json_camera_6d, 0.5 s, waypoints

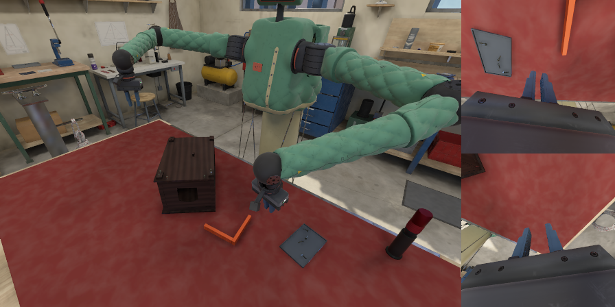R -492 -256 1067, -1 83 56, -100 4 -7, 30. L 134 183 712, 14 69 71, -65 -48 59, 11. Base. Camera 1434, 1 -83 -56
{"right": {"position": [-0.492, -0.256, 1.067], "rotation": [0.077, 0.560, -0.825, -0.997, 0.037, -0.069], "gripper": 0.030}, "left": {"position": [0.134, 0.183, 0.712], "rotation": [-0.746, 0.547, -0.381, -0.652, -0.478, 0.589], "gripper": 0.011}, "base": [0.000, 0.000, 0.000]}

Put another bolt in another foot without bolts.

{"right": {"position": [-0.492, -0.256, 1.067], "rotation": [0.077, 0.560, -0.825, -0.997, 0.038, -0.068], "gripper": 0.030}, "left": {"position": [0.246, 0.291, 0.708], "rotation": [-0.517, 0.856, -0.012, -0.694, -0.411, 0.591], "gripper": 0.011}, "base": [0.000, 0.000, 0.000]}
